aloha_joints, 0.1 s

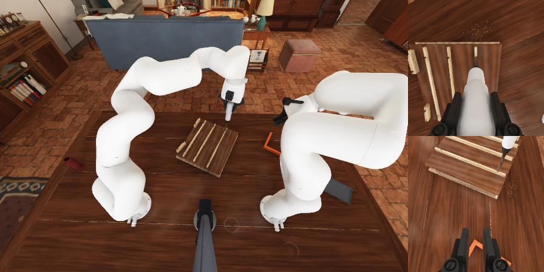R joints -93 -24 58 128 48 97 39, 415 -354 250, 0 64 -77, 100 0 0, 17. L joints 36 32 15 69 -8 81 25, 494 -117 264, 0 0 -100, -42 -91 0, 34. Camera -87 2 799, 59 2 -81, 3 -100 0
[0.626, 0.551, 0.260, 1.200, -0.137, 1.406, 0.439, 0.38, -1.621, -0.416, 1.010, 2.239, 0.844, 1.693, 0.689, 0.19]

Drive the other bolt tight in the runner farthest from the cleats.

[0.624, 0.552, 0.262, 1.207, -0.133, 1.402, 0.438, 0.00, -1.621, -0.416, 1.011, 2.239, 0.843, 1.693, 0.689, 0.19]
